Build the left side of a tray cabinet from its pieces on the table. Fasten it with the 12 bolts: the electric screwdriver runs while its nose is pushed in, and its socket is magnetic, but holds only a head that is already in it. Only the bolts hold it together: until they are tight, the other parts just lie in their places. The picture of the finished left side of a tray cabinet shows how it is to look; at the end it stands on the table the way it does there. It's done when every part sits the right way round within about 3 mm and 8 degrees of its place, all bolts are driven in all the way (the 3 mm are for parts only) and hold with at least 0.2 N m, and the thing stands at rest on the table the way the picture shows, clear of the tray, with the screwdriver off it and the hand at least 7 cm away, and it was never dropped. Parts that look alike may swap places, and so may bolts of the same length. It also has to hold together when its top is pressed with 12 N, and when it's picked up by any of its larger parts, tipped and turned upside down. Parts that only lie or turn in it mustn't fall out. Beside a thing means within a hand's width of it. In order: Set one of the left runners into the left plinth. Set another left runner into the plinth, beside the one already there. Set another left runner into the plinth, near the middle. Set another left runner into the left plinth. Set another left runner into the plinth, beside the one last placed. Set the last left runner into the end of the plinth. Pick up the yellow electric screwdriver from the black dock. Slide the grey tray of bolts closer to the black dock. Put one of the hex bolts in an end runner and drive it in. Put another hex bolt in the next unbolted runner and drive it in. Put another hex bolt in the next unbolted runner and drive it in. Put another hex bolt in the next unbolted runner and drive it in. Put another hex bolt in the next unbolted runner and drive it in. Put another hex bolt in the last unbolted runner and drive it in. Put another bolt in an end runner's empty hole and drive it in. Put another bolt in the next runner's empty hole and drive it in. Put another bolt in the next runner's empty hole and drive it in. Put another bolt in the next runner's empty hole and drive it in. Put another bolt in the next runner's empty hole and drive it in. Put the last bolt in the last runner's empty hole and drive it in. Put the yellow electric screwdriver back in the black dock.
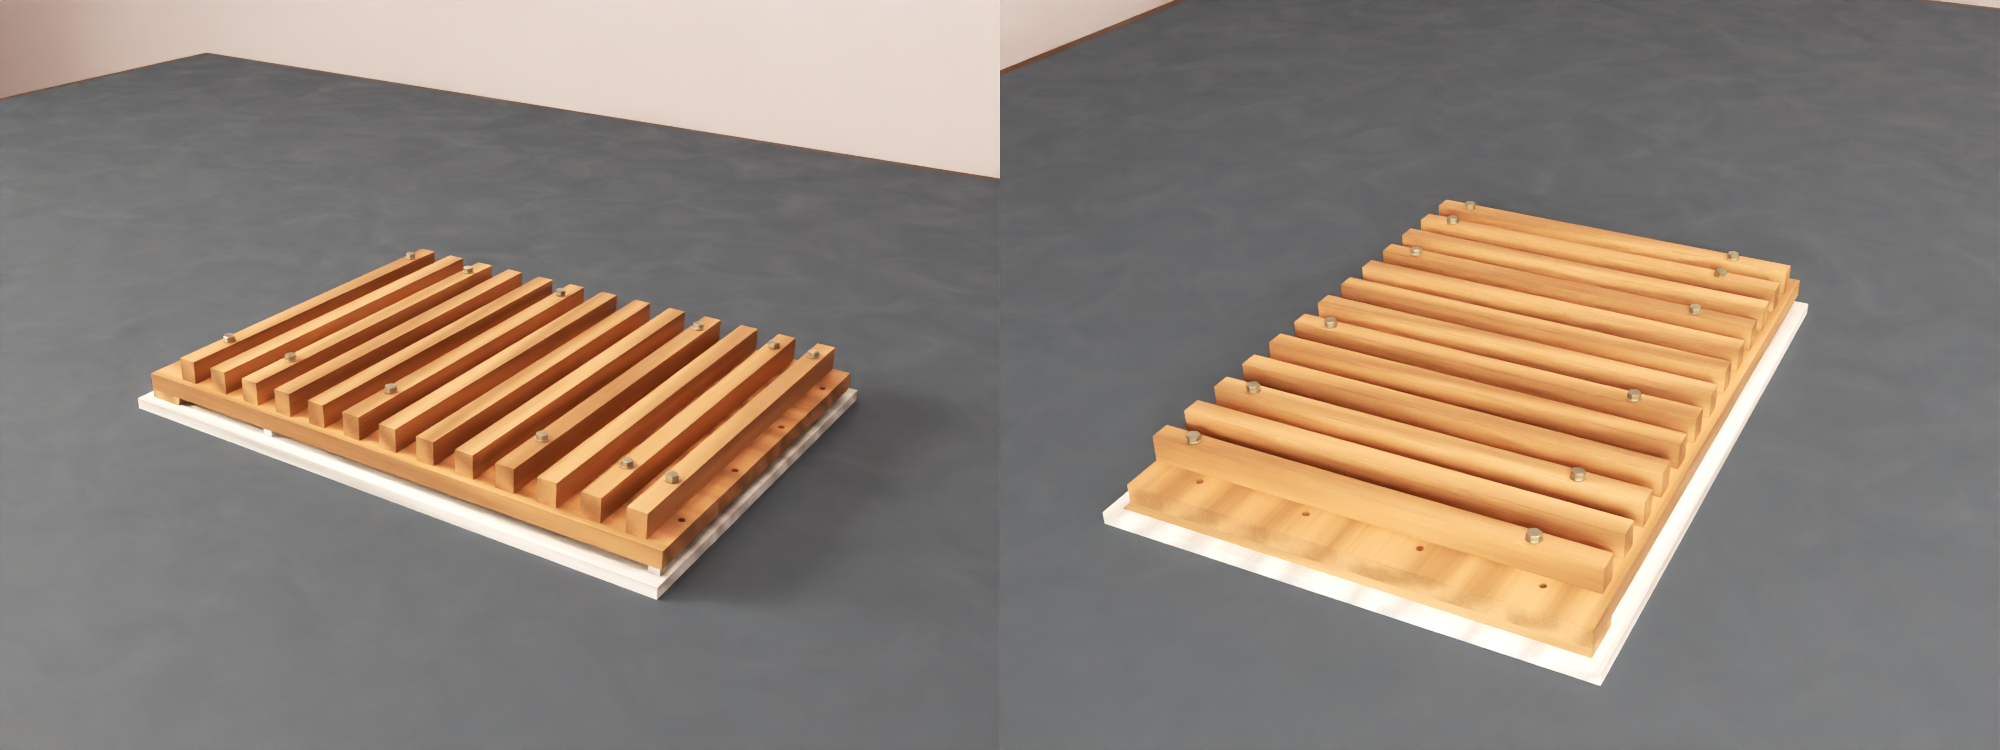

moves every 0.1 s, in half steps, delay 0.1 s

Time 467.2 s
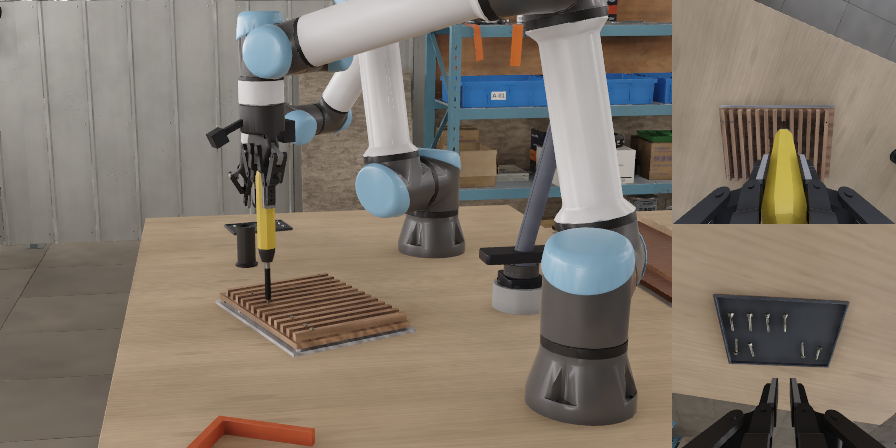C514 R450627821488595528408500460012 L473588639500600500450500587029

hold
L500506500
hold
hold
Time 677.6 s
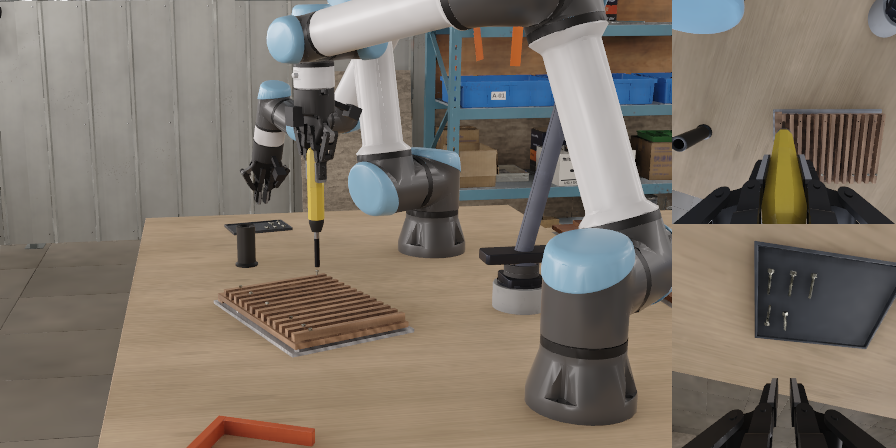C514 R456627835485595527411500454012 L494586684502600501549500413028

L500502500
hold
hold
hold
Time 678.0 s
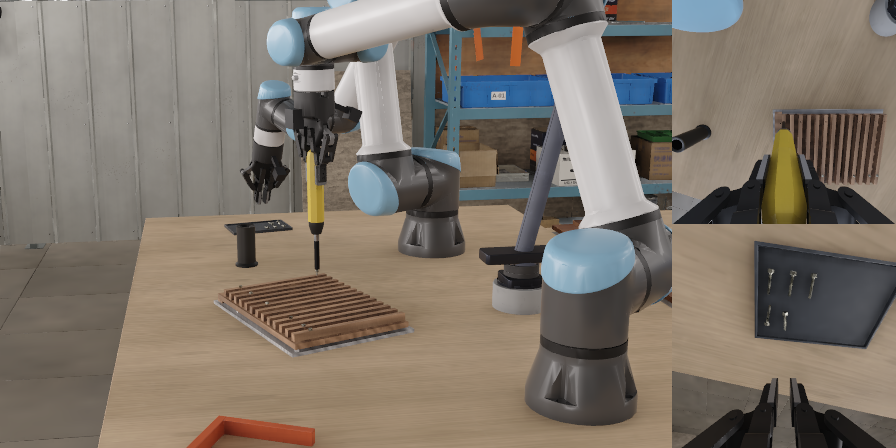C514 R456627835485595527411500454012 L494587684502600501549500413028

hold
L500502500
L500506500
L500508500
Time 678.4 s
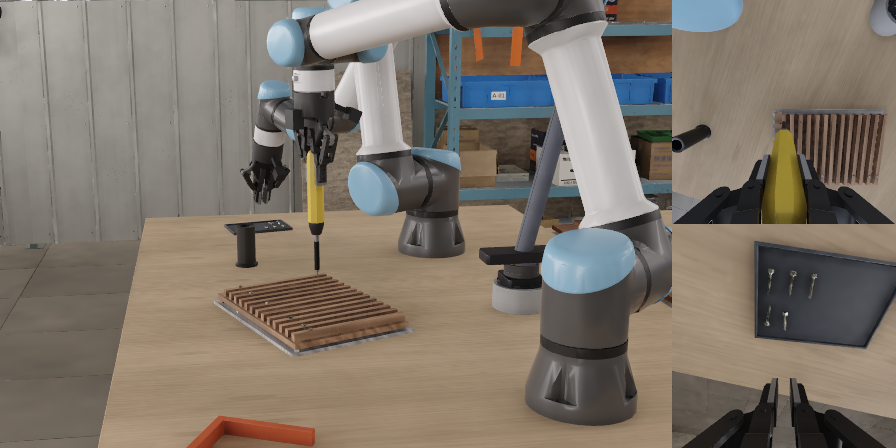C514 R456627835485595527411500454012 L494587684502600501549500413028

L500508500
hold
L500506500
hold
L500506500
L500506500
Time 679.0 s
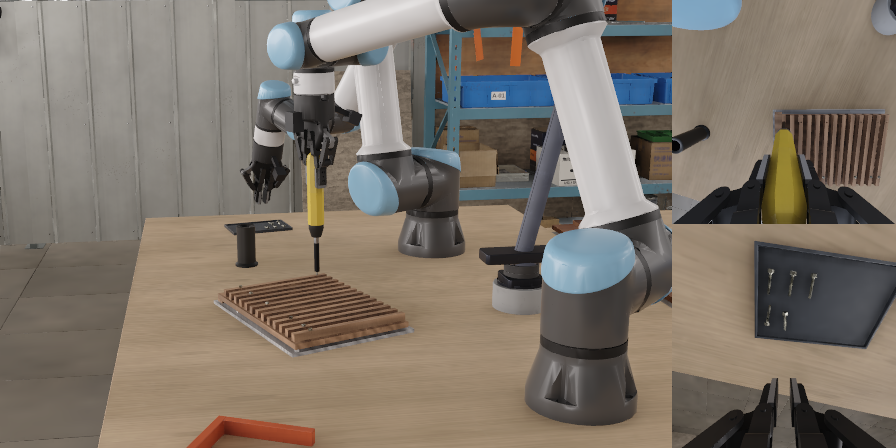C514 R456627835485595527411500454012 L494588684502600501549500413028

L500508500
hold
hold
hold
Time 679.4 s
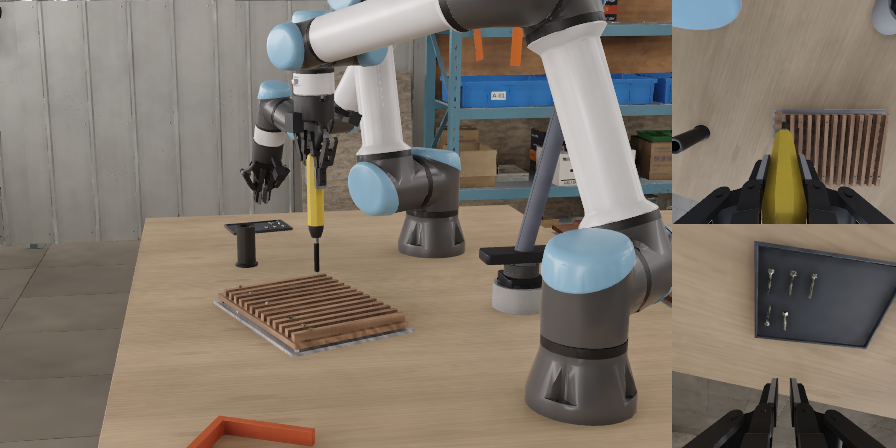C514 R456627835485595527411500454012 L493588684502600501549500413028

hold
hold
L500508500
hold
